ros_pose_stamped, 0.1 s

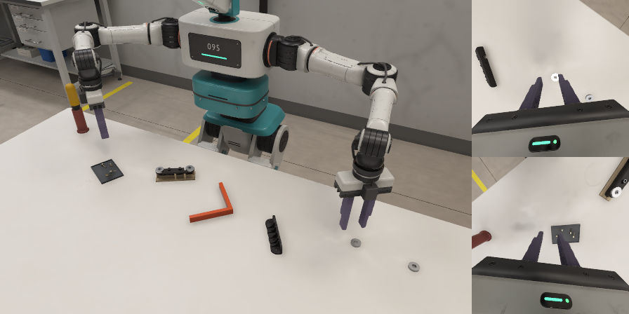R 448 -277 123, 0 0 -100, 63 78 0, 38. L 432 586 71, 0 -1 -100, -60 80 -1, 42. Base. Camera 1188 650 799, -71 -39 -59, -47 88 -2
right_pose: {position: {x: 0.4477, y: -0.2774, z: 0.1231}, orientation: {x: 0.334, y: 0.942, z: 0.001, w: 0.002}}
right_gripper: {position: 0.0380}
left_pose: {position: {x: 0.4317, y: 0.5857, z: 0.0706}, orientation: {x: 0.314, y: -0.949, z: 0.006, w: 0.003}}
left_gripper: {position: 0.0422}
base: {forward: 0.0000, left: 0.0000, turn_left: 0.000}

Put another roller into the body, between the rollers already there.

right_pose: {position: {x: 0.4475, y: -0.2777, z: 0.1224}, orientation: {x: 0.334, y: 0.942, z: 0.000, w: 0.001}}
left_pose: {position: {x: 0.4325, y: 0.6030, z: 0.0466}, orientation: {x: 0.297, y: -0.955, z: 0.001, w: 0.000}}
base: {forward: -0.0001, left: 0.0000, turn_left: 0.000}
